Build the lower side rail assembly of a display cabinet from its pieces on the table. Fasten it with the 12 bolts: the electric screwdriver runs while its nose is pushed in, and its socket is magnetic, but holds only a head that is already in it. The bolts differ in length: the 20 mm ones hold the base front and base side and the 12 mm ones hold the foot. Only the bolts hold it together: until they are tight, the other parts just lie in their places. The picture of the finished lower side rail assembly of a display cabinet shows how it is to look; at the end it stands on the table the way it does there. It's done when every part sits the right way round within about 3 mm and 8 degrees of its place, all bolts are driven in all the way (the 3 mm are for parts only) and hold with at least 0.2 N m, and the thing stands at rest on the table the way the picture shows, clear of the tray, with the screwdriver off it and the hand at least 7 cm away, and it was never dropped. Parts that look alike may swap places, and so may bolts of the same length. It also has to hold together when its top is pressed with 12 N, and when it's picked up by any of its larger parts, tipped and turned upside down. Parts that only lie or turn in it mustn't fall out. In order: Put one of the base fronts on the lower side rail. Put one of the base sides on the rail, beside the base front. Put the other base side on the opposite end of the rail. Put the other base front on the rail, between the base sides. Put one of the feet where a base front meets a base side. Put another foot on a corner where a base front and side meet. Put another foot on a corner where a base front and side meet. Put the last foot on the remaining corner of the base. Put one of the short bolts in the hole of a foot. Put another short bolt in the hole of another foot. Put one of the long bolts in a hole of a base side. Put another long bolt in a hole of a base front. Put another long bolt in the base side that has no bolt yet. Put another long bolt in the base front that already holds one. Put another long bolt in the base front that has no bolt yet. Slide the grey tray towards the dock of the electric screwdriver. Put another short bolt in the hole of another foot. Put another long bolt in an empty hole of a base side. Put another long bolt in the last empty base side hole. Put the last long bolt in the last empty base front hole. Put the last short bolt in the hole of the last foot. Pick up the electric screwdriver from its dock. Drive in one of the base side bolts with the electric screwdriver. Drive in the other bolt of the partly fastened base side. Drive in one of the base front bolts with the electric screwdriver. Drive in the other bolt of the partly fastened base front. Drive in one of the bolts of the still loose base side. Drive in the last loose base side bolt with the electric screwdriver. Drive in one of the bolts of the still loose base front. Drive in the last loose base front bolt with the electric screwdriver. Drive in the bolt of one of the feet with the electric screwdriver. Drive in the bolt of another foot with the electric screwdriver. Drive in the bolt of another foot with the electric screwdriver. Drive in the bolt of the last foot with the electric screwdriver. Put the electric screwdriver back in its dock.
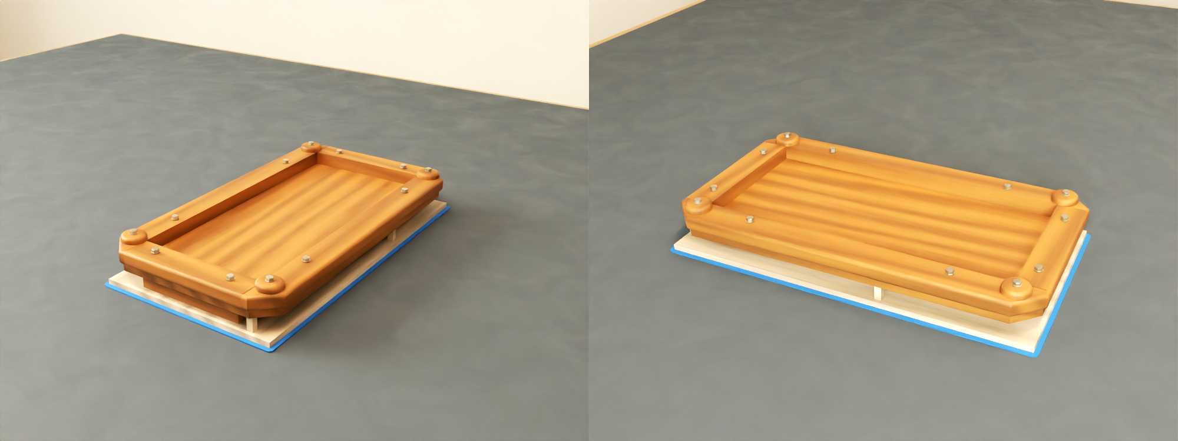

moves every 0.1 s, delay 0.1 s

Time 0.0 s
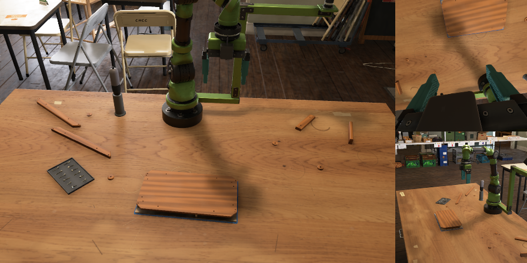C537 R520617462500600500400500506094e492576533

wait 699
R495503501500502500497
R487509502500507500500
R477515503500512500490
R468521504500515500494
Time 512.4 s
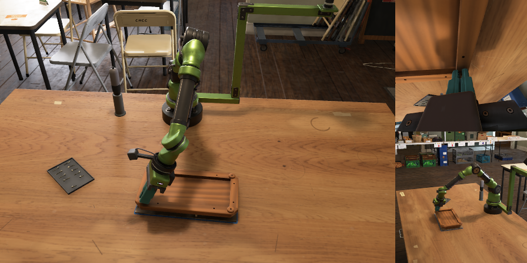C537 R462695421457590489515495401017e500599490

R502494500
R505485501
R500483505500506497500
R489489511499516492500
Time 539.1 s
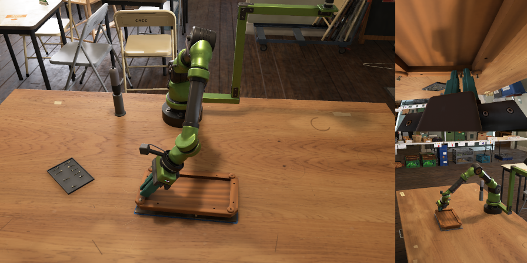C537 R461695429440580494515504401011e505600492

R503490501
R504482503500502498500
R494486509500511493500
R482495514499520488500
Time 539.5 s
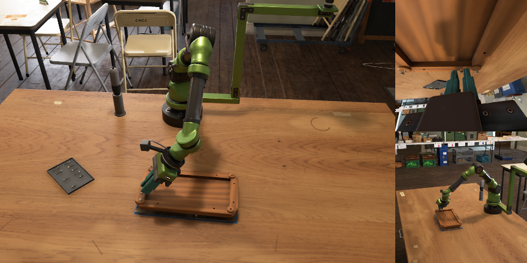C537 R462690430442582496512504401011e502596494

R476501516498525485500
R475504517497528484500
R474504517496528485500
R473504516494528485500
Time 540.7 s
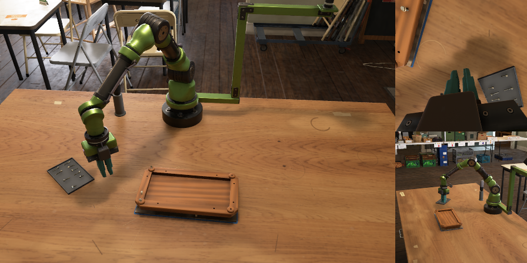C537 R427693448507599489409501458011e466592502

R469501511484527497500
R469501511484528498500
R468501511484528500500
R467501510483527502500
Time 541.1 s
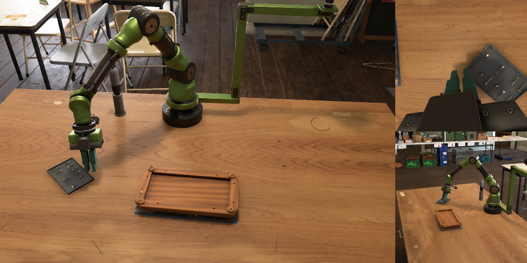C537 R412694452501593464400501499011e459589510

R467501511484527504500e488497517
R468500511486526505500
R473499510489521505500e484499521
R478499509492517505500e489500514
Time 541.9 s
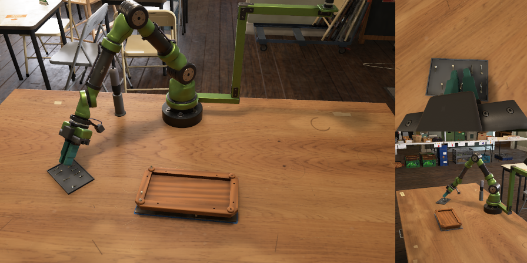C537 R391694460463575445417500556011e452589516

R489509501497507503500
R495509499
R498506498
R499504498
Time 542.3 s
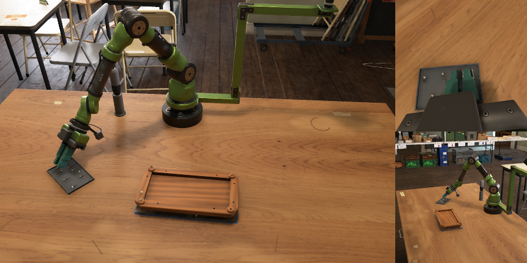C537 R386698460455571446423500564011e452593509

hold
hold
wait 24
R500501500
R498504499500502500500
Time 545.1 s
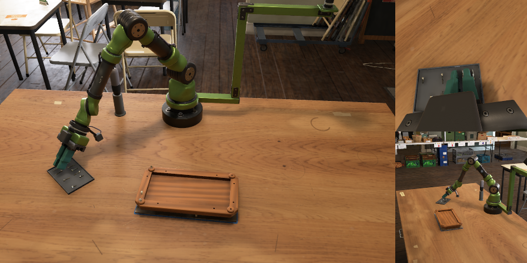C537 R385699460455571446423500564011e452594508

R498506499500503500500
R499506499
R499505499
R499505500
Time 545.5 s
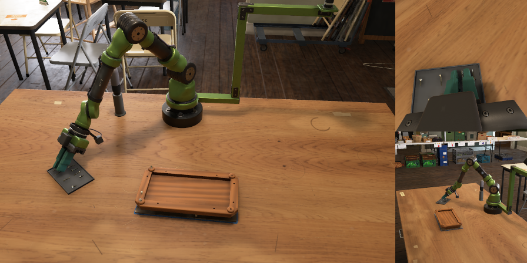C537 R385701459453571447425500566011e452596506

R500504500
R500502500
R500501500
hold
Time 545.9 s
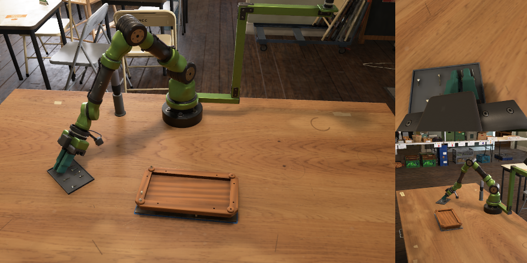C537 R385703459453571447425500566011e451597505

hold
R500500500500500500489
hold
hold
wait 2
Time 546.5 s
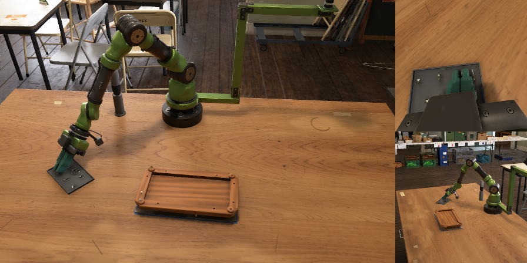C537 R385703459453571447425500566006e451597504

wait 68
R501499500
R502491500
R503483500501499499500
R510486498503497497500
R517494496505496495500
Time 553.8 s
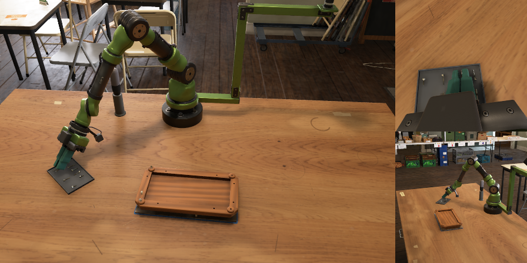C537 R387698459456573448424500565006e453593509

R520498495507495494500
R522499496507494493500
R518497496506494495500e494494519
R514496496505495497500e509496498
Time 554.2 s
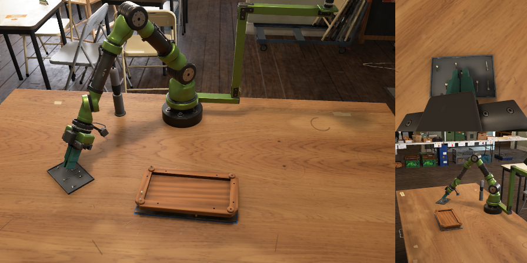C537 R395697458465581452419501559006e451590516

R515499496505496496500
R515500498505497496500
R514500498505497496500
R514500498505496496500
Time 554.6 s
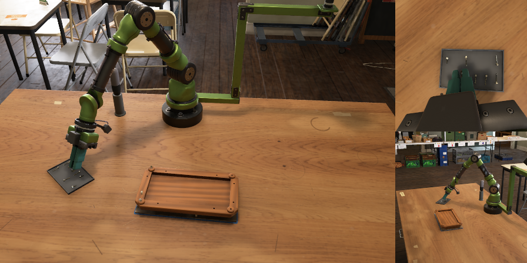C537 R402696456473586457415501553006e459588511

R514500498505496496500
R514499498505496496500
R526498495509493494500
R543497493515489491500
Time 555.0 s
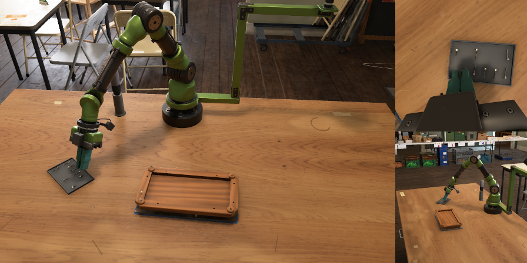C537 R411695455483592464411502546006e466588507

R551496492520486490500
R552496492522486491500
R552495493522486492500
R552494493522485492500
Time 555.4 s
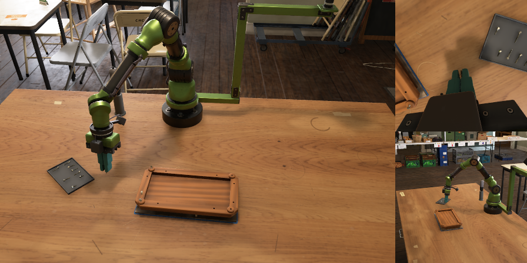C537 R434693452500600494404501527006e479590500

R552493493522485493500
R552493493523486495500
R550493493523486496500
R549493493523485497500
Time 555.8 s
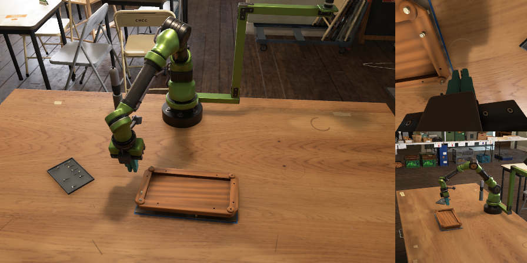C537 R456690450504596529400502506006e488596492

R546493493522486498500
R542493493520488500500
R533498496515490500500
R523505500511493500500
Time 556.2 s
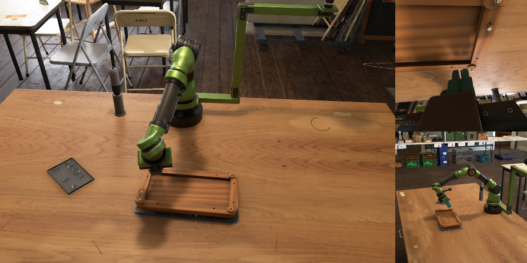C537 R474687448495583555401503488006e495606484

R512509502506497499500
R504510503502499499500
R501508503
R500505502
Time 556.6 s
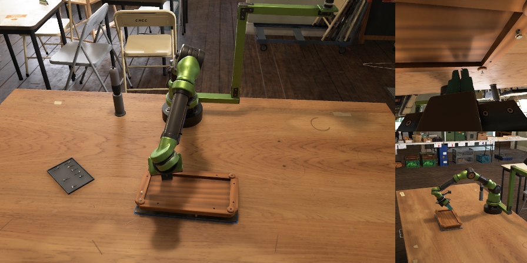C537 R477691449494580560401504485006e497610482

R500503501
R500501500
hold
hold
hold
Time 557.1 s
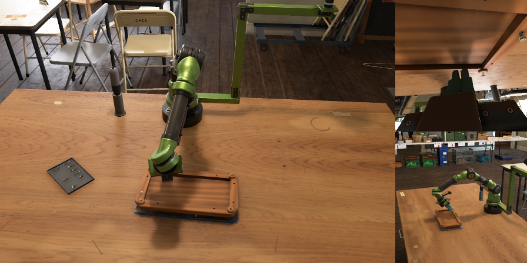C537 R477692449494580560401504485006e497610482

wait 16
R500501502
R499501505
R499500506
R499501505
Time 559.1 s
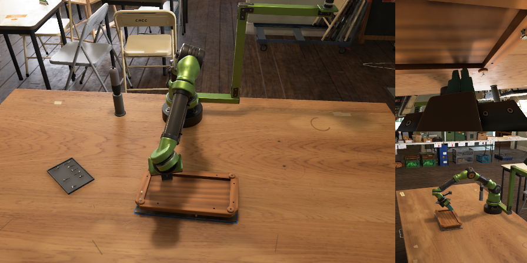C537 R477692450494580560401504485006e497609482

R499501504
R499501504e505499501
R500501502
R500502501
